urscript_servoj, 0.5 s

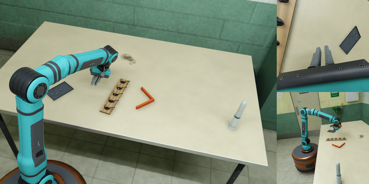R joints -5 8 105 16 87 -51, 635 113 88, -35 26 -90, -71 55 43, 12. Base. Camera -185 -755 1199, 59 39 -71, 59 -80 5
servoj([-0.0867, 0.1416, 1.8248, 0.2865, 1.5271, -0.8935])
rq_move(227)
set_base([0.000, 0.000, 0.0000])

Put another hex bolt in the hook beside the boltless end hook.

servoj([-0.1224, 0.0473, 2.0041, 0.6560, 1.4465, -1.5137])
